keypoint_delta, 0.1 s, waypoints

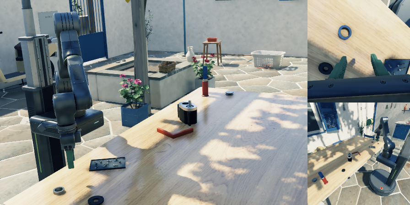R -335 583 1218, 1 100 0, -18 0 98, 55. Base. Camera 1441, -1 29 96, 100 5 0

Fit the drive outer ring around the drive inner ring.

R462520459499500498499501498 B500500500
